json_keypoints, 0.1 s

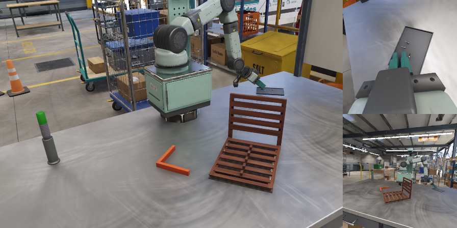R 0 540 30, 19 73 -66, 97 -25 0, 11. Camera 1164 -625 656, -80 40 -44, 47 88 -6
{"arm": {"points": [-23.2, 452.8, 109.1, -15.4, 544.2, 30.2, 14.8, 536.3, 30.2]}}

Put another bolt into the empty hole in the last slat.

{"arm": {"points": [-23.9, 451.4, 103.4, -15.5, 544.1, 26.0, 14.6, 536.1, 26.1]}}
